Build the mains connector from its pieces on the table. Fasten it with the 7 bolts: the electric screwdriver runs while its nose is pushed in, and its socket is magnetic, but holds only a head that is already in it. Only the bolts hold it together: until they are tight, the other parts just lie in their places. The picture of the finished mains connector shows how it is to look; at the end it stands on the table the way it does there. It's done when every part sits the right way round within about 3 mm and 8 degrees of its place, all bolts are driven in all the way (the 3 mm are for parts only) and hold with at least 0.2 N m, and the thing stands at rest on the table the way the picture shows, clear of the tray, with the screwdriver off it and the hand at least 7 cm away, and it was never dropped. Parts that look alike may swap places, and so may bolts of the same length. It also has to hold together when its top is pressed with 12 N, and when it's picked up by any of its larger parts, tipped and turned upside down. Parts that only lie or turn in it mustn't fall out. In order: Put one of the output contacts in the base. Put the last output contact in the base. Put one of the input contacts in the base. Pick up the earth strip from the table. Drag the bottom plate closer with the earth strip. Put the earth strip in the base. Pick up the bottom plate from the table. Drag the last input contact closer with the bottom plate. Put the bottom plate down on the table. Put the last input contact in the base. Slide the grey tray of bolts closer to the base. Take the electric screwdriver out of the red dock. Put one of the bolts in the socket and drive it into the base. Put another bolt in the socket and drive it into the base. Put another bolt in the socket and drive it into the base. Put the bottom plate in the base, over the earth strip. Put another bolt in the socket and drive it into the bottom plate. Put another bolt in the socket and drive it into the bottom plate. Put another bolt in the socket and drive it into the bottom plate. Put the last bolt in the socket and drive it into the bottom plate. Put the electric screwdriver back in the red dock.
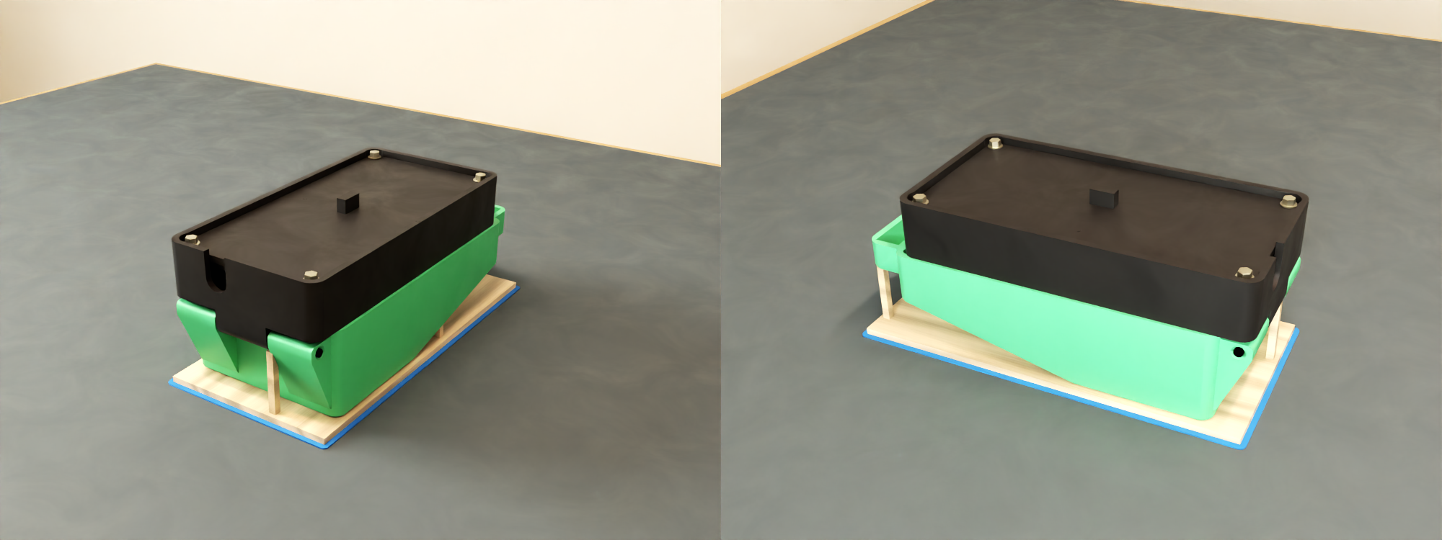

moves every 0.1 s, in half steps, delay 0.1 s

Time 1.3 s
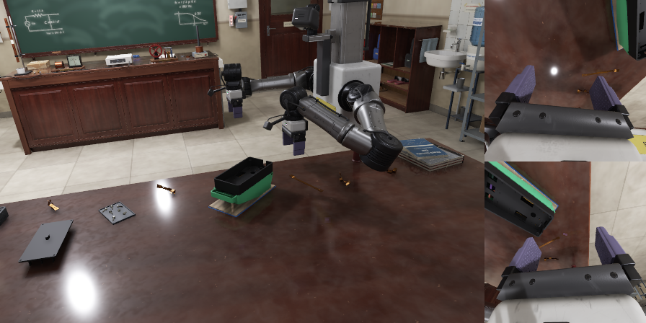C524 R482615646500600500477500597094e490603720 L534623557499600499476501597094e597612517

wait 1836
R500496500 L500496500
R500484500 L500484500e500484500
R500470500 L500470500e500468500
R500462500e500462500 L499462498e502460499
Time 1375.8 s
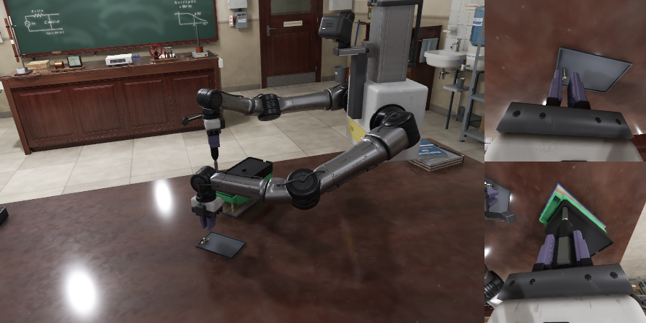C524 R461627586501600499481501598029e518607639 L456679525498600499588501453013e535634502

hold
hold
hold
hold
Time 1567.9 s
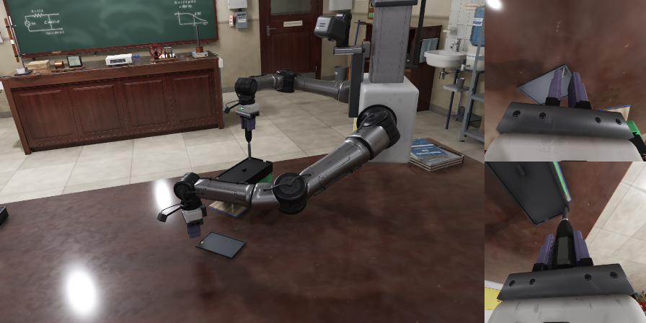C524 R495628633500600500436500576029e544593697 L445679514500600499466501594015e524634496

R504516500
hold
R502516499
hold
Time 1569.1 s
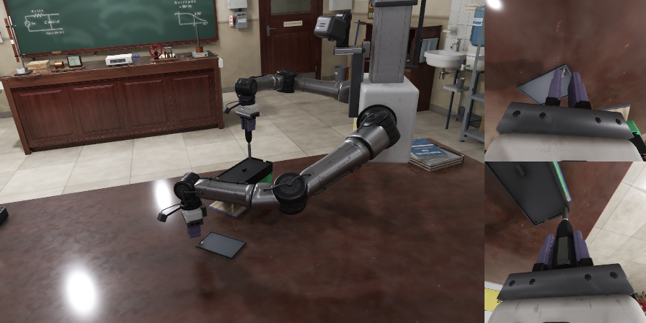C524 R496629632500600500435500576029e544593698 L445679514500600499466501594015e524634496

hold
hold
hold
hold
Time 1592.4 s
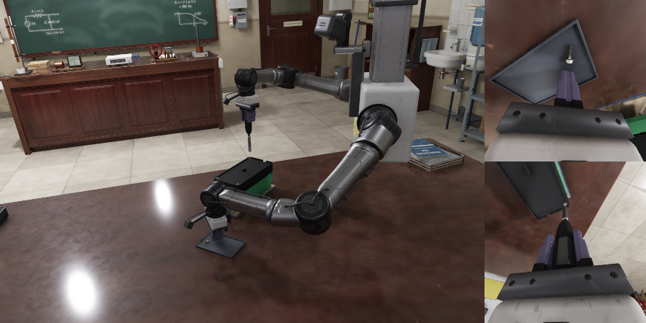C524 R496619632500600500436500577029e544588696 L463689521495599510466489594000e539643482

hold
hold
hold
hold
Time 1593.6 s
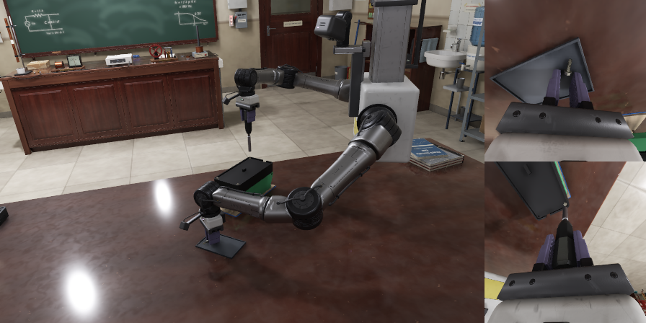C524 R496619632500600500436500577029e544588696 L458691520500600499456501590019e533642489

hold
L498500501
L498500501500500500497
L498500501500500500509
hold
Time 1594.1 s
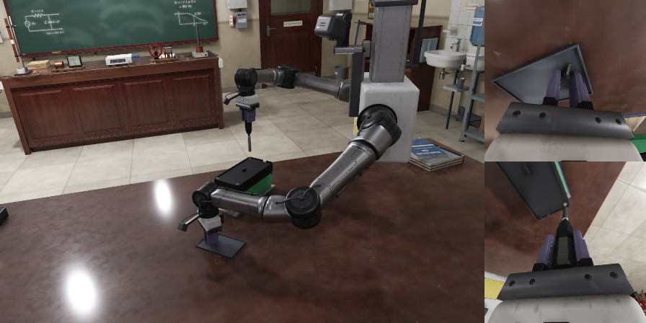C524 R496619632500600500436500577029e544588696 L458691520500600499456501590019e533642489

hold
L500500500500500500497
hold
hold
L500498500500500500509
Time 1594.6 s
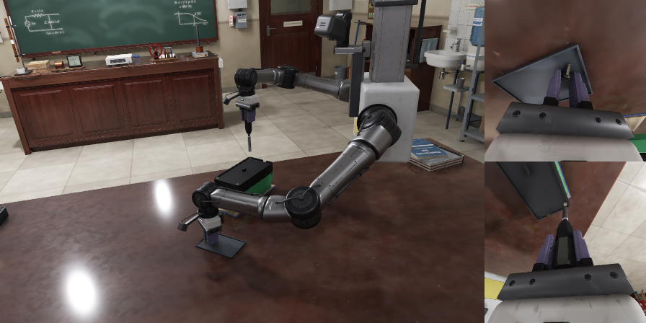C524 R496619632500600500436500577029e544588696 L458691520500600499456501590017e533642489

L500498500500500500497
hold
hold
hold
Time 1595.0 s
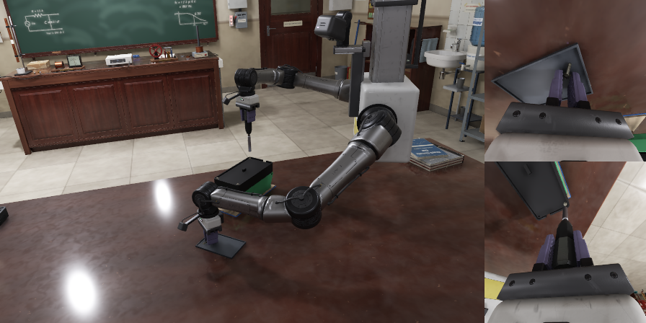C524 R496619632500600500436500577029e544588696 L458691520500600499456501590012e533642489

L500500500500500500497
hold
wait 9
L503500501
L512498505
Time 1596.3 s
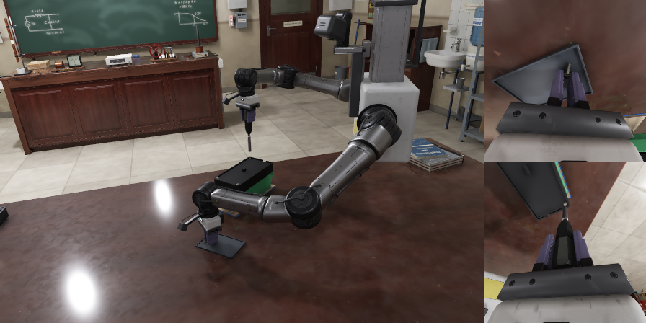C524 R496619632500600500436500577029e544588696 L458691520500600499456501590011e533642489

L522498506
L529500507
L530500508
L524500507
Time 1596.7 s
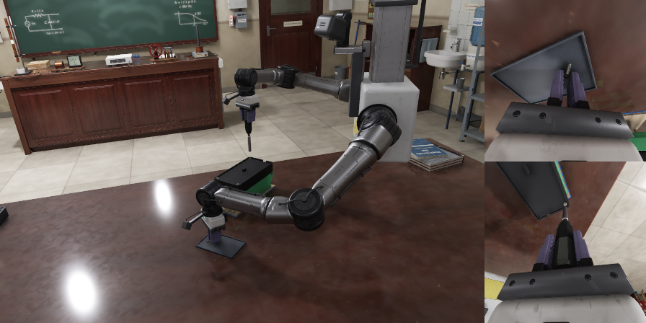C524 R496619632500600500436500577029e544588697 L462691521500600499456501590011e535643486

L516502505500500500506
L508502502
hold
L502500503
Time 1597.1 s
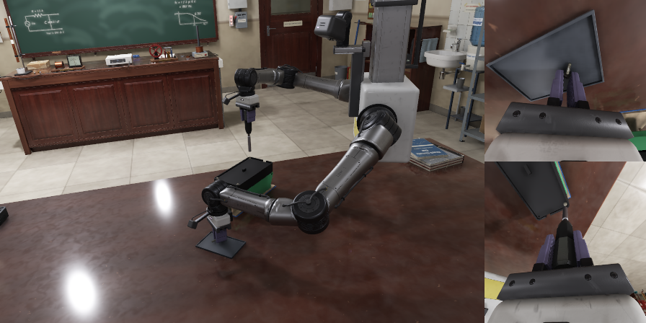C524 R496619632500600500436500577029e544588697 L465691522500600498456501590013e538644484

hold
L501496506
L501490506
L496476505
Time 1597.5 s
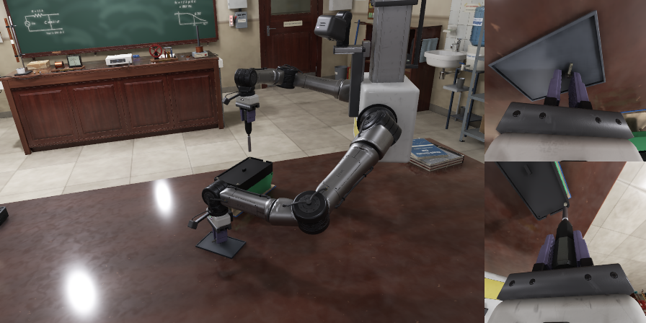C524 R496619632500600500436500577029e544588696 L466690521500600498456501590017e538644484

L489462501
L477456492
L465458483
L465466483501500502500
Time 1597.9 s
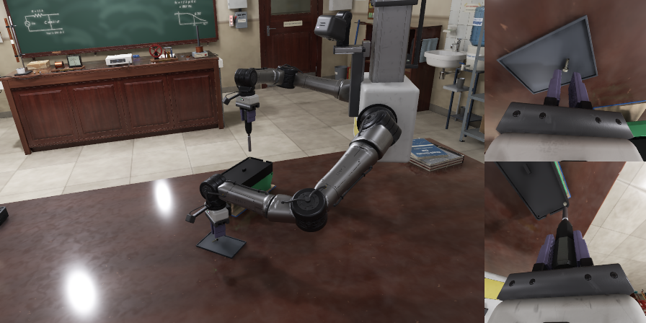C524 R496619633500600500436500577029e544588697 L463683521500600499456501590017e535640485

L473480488
L484492493
hold
hold
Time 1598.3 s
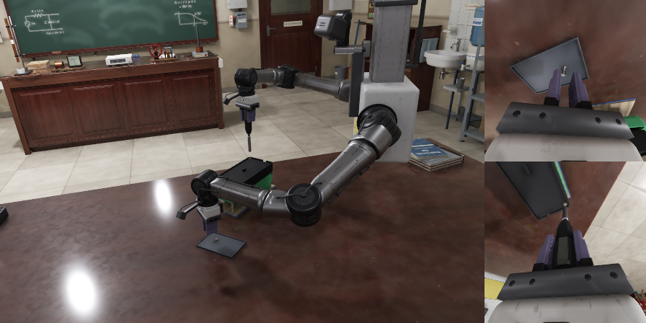C524 R496619632500600500436500577029e544588696 L458679518499600499456500590017e533638486

L500500500
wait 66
L500500500500500500497
L497506499498502501496
L497516499498504501509
L497526499500506500500
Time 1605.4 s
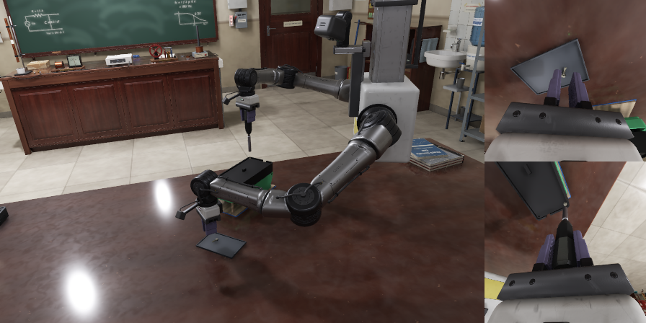C524 R496619632500600500436500577029e544588696 L457680518499600498457501590017e533639487

L497532499
L498532501500502500500
L501528502498502501497
L500524500
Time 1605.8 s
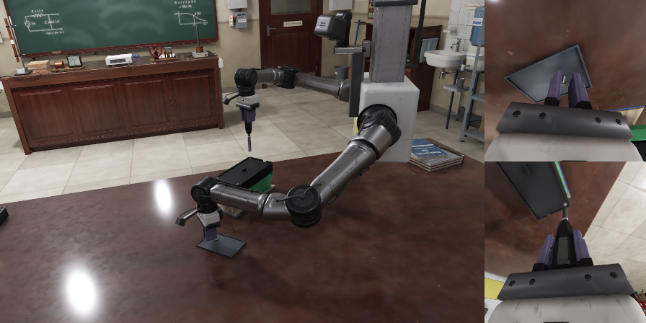C524 R496619632500600500436500577029e544588696 L457687518499600498460501591016e533641488

L499522498500500500500
L499518498500500500496
L500512500
hold
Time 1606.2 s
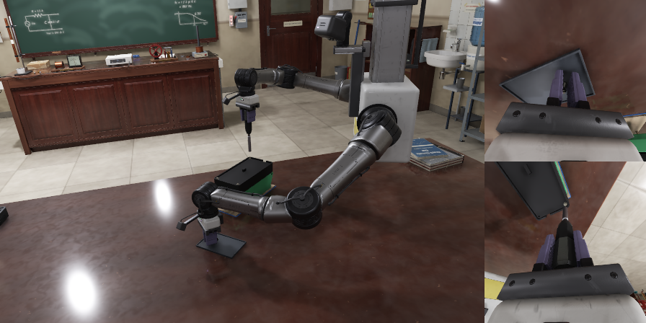C524 R496619632500600500436500577029e544588696 L457690518499600498460501592012e533642488

L498502501
L498500501500500500497
hold
L500500500500500500497
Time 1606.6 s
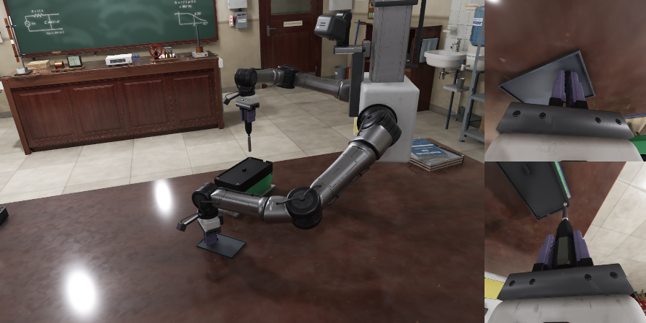C524 R496619632500600500436500577029e544588696 L457691518499600498460501592008e533643489

hold
hold
hold
hold
L500500500500500500509
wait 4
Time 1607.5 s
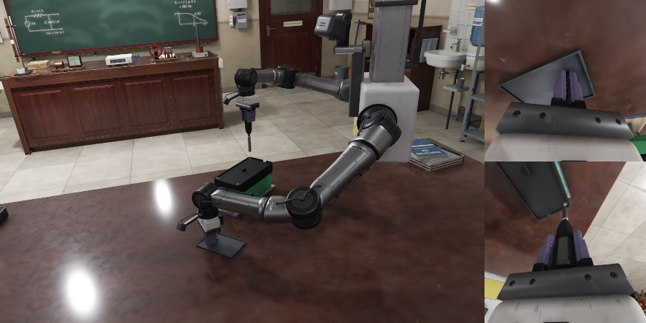C524 R496619632500600500436500577029e544588696 L457691518499600498460501592004e533643489

hold
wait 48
R501496497 L500494500
R506488490498504501500 L500484500
R513478479498508501500 L501468502502498499500
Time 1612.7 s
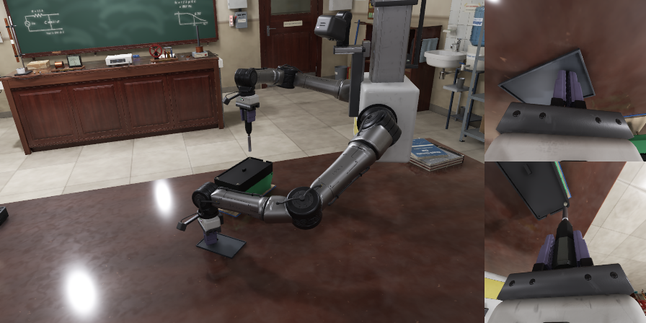C524 R496619632500600500436500577029e544588696 L457690518499600498460502592005e533642489

R523474464497514502500 L505452504503498496500e496478489
R533476452494518501500 L518448511505498493500
R540482441492522502500 L536458523510494485500
R544490436492526502500 L555472536516492480500
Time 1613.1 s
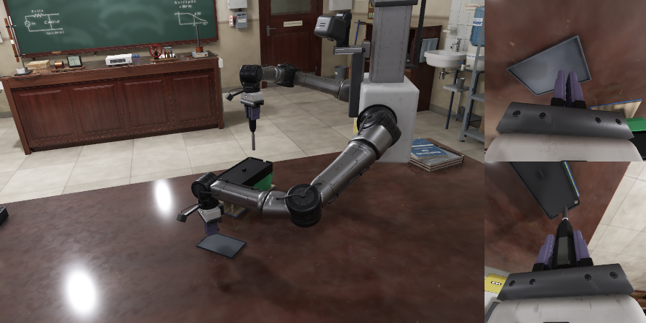C524 R502614624499600497445502583029e544585694 L460681520502600501458500591005e533639486

R546494435492526502500 L566484544518490474500
R544494436492526502500 L569488546518488471500
R544494434490526503500 L573488549520488470500e515506487
R544494434490526503500 L573488549521488472500e516498480
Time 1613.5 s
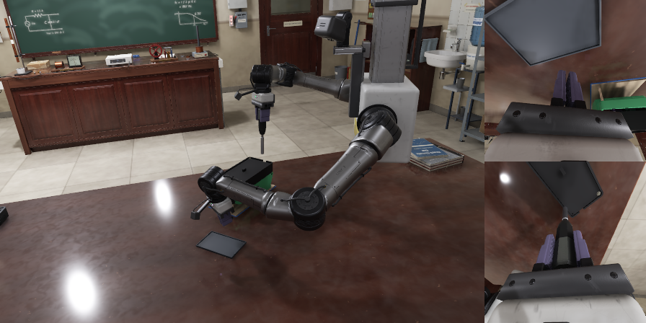C524 R513613608495599491464507593029e541583688 L476677530522596517450497586005e536641483

R545494433492526502500 L573488549523488471500
R544496436492526502500e491480464 L572488547522488469500
R544494436492526502500 L571486550522490469500
R544494436492526502500 L570488550520488470500
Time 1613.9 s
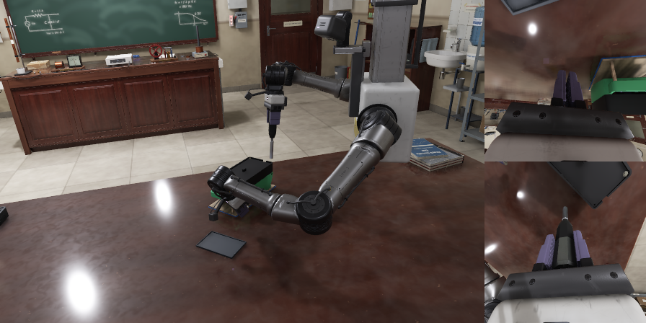C524 R521612596491599487481511597029e540581682 L489674539537588531443495582005e539642481

R544494434490524503500 L570488548520488470500
R543496437490524503500 L572486547523488471500
R540500441492524502500 L570486548523488471500
R532506450494520501500 L571486550520488470500
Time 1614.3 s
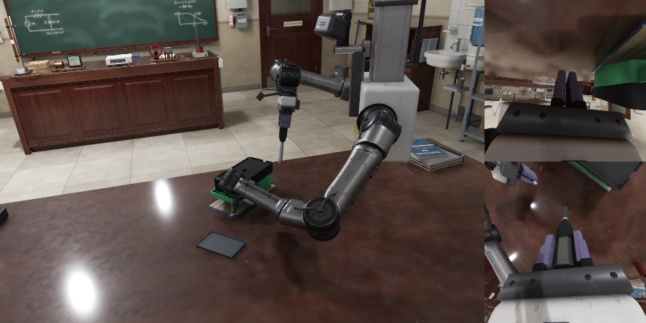C524 R530611582486598483499517598029e538577673 L504672550550573547435495576005e545647479

R518518462497512502500 L570486548520488470500
R507530476498506501500 L568486547521488472500
R500538484 L564486544521488472500
R496536493 L554488539517490477500
